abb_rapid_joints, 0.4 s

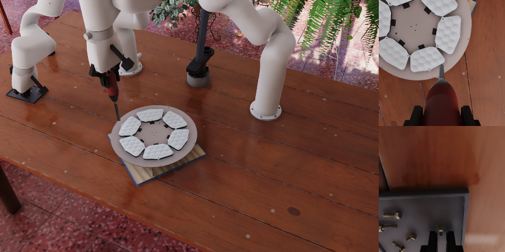R joints 10 19 -42 141 -19 15 78, 426 -599 33, 1 -34 -94, 100 2 0, 8. L joints 90 47 -80 69 45 98 101, 474 -85 313, 1 3 -100, 98 -18 1, 36. Camera 1195 552 1015, -64 -32 -70, -44 90 0
T_ROB_R: MoveAbsJ [10.4,18.8,-42.1,141.3,-18.8,15.2,77.6], vmax, fine, tool0;
T_ROB_R: g_MoveTo 8.4;
T_ROB_L: MoveAbsJ [89.8,46.7,-80.3,69.0,44.7,97.6,101.3], vmax, fine, tool0;
T_ROB_L: g_MoveTo 36.4;

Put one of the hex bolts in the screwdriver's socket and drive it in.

T_ROB_R: MoveAbsJ [9.9,19.5,-41.8,141.4,-18.4,14.2,77.4], vmax, fine, tool0;
T_ROB_R: g_MoveTo 0.4;
T_ROB_L: MoveAbsJ [89.7,46.7,-80.3,68.8,44.7,97.7,101.3], vmax, fine, tool0;
T_ROB_L: g_MoveTo 0.0;
